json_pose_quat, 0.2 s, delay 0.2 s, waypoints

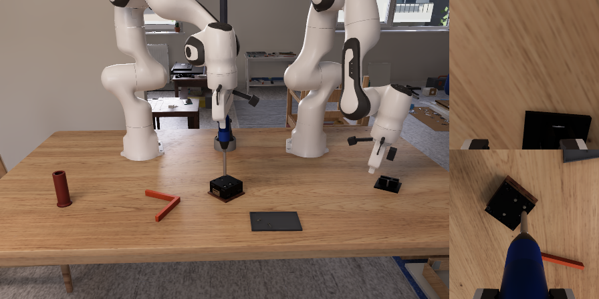R 458 -18 277, -3 3 -100, 98 -17 -3, 34. L 393 505 84, -7 -14 -99, -87 50 -1, 49. Camera 1541 -49 631, -92 3 -38, 3 100 0
{"right": {"position": [0.458, -0.018, 0.277], "rotation": [0.021, -0.765, -0.643, 0.000], "gripper": 0.034}, "left": {"position": [0.393, 0.505, 0.084], "rotation": [0.065, 0.500, -0.863, 0.043], "gripper": 0.049}}

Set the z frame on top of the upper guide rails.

{"right": {"position": [0.457, -0.018, 0.277], "gripper": 0.000}, "left": {"position": [0.389, 0.567, 0.066], "rotation": [-0.002, 0.469, -0.883, 0.001]}}
